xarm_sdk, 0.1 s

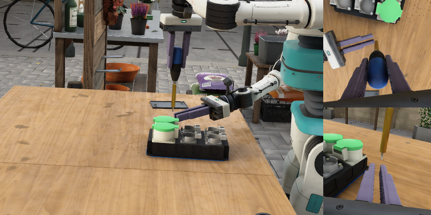R 467 21 827, 85 49 -20, 50 -87 -1, 11. L 488 28 1013, 5 -12 -99, 91 42 0, 36. Base. Camera 337 1789 1363, 10 -96 -27, -99 -12 6
right.set_servo_cartesian([467.3, 20.7, 827.5, -175.9, -78.7, 26.0])
right.set_gripper_position(73)
left.set_servo_cartesian([488.3, 27.6, 1012.5, -179.9, 7.5, 115.1])
left.set_gripper_position(238)
base.move(0.0, 0.0, 0.0)

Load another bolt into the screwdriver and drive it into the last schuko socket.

right.set_servo_cartesian([463.7, 4.0, 831.1, -160.8, -75.0, 10.3])
left.set_servo_cartesian([484.6, 50.2, 1026.5, -178.9, 7.9, 115.3])
left.set_gripper_position(174)
base.move(0.0, -0.1, 0.0)
